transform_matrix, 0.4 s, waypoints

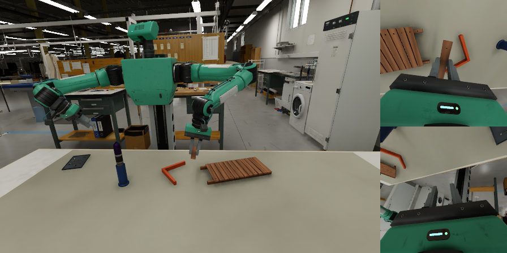R 492 -213 232, -42 49 -76, -42 -85 -32, 32. L 580 317 130, 7 -20 -98, 3 -98 20, 19. Base. Camera 1320 382 515, -94 -10 -33, -9 100 -4
right matrix: 0.804 -0.420 -0.421 0.492 -0.185 -0.849 0.495 -0.213 -0.565 -0.320 -0.760 0.232; gripper: 0.032
left matrix: 0.997 0.026 0.068 0.580 0.039 -0.978 -0.203 0.317 0.062 0.205 -0.977 0.130; gripper: 0.019
base: 0.000 0.000 0.000

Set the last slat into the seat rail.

right matrix: 0.940 -0.326 -0.099 0.501 -0.313 -0.941 0.126 -0.275 -0.134 -0.087 -0.987 0.256; gripper: 0.033
left matrix: 0.959 0.278 0.047 0.592 0.279 -0.960 0.003 0.377 0.046 0.010 -0.999 0.081; gripper: 0.000
